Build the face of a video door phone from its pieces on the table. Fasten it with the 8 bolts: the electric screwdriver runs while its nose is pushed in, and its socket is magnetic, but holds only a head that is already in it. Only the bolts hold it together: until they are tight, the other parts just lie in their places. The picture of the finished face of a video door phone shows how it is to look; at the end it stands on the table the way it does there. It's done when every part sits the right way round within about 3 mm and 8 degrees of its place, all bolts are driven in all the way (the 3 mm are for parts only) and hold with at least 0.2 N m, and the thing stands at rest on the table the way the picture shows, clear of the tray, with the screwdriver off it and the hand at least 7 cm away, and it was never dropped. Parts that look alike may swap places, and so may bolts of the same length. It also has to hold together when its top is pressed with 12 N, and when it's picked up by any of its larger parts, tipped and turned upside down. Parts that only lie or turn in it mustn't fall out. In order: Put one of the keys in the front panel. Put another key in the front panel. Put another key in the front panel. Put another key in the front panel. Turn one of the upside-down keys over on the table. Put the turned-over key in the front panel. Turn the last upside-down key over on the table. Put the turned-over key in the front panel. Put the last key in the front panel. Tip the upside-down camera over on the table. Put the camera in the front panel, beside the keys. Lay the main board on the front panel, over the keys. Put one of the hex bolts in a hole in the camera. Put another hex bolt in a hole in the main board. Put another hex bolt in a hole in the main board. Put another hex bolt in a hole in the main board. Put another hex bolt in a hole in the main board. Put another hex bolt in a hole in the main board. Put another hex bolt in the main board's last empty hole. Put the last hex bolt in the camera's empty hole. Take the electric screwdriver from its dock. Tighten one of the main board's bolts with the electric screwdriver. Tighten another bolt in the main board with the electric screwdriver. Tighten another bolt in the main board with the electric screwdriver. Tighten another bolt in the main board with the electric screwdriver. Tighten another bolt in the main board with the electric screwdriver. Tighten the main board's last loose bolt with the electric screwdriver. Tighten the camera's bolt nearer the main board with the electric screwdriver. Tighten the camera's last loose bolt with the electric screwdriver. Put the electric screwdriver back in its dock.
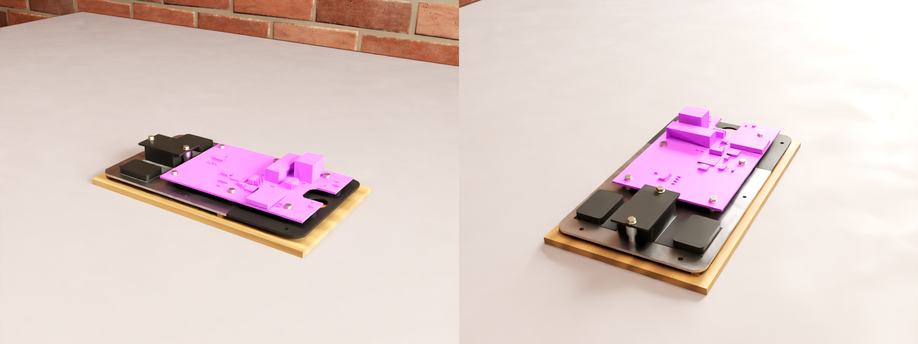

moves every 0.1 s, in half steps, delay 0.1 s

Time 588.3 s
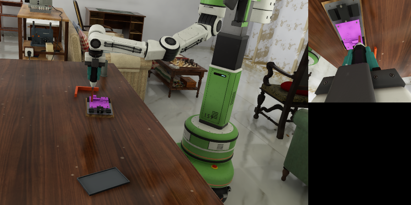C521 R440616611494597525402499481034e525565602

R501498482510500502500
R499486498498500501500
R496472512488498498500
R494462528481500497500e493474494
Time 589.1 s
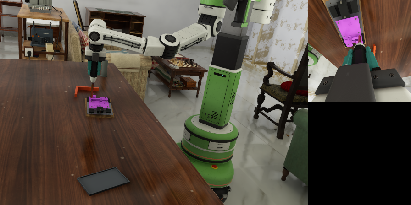C521 R439610617495598517402498480034e523561602

R491496567479500496500
R492498549486500497500
R494498533491500499500
R498498516496500500500
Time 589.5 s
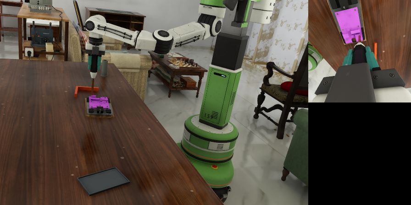C521 R437609630499600501402499481034e516559608

hold
hold
hold
hold
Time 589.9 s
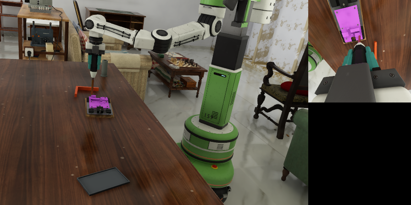C521 R436609632499600499402499481034e515558609

hold
hold
hold
hold
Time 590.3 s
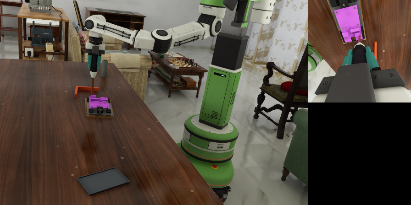C521 R436609632499600499402499481034e515558609

hold
hold
hold
hold
